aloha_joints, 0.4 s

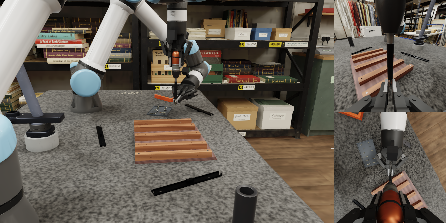R joints 47 36 55 91 90 -11, 470 211 260, 0 -1 -100, 85 -53 0, 35. L joints -14 29 104 69 52 17, 485 231 99, -53 -77 -35, -82 57 0, 7. Camera 337 -841 379, 9 95 -30, 100 -9 1
[-0.237, 0.499, 1.815, 1.201, 0.900, 0.296, 0.08, 0.816, 0.624, 0.966, 1.589, 1.572, -0.199, 0.41]

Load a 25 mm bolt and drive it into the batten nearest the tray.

[-0.237, 0.498, 1.817, 1.202, 0.900, 0.297, 0.18, 0.816, 0.624, 0.965, 1.588, 1.571, -0.199, 0.29]
